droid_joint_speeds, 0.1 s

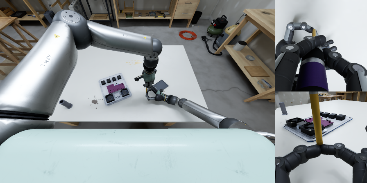R joints 19 41 -60 77 -10 43 120, 500 -73 70, 35 94 -4, 94 -35 -1, 0, tips 0 -9 128, 23 78 145, 0 5 131, -23 78 145. L joints 99 -3 -112 85 -68 6 22, 510 -70 190, 8 0 -100, 91 41 7, 24, tips 0 9 144, 23 -2 147, 0 -33 146, -23 10 140. Torso joints 799. Base. Head 0 60. Camera 122 -3 748, 50 0 -87, 0 -100 0

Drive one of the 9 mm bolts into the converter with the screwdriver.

[0.00, 0.00, 0.00, 0.00, 0.00, 0.00, 0.00, 1.00, 0.000, 0.000, 0.000, 0.000, 0.000, 0.000, 0.000, 0.000, 0.000, 0.000, 0.000, 0.000, 0.01, -0.03, 0.01, -0.03, -0.01, 0.02, 0.01, 0.93, 0.000, 0.000, 0.000, 0.000, 0.000, 0.000, 0.000, 0.000, 0.000, 0.000, 0.000, 0.000, 0.000, 0.000, 0.000, 0.00, 0.00, 0.00]
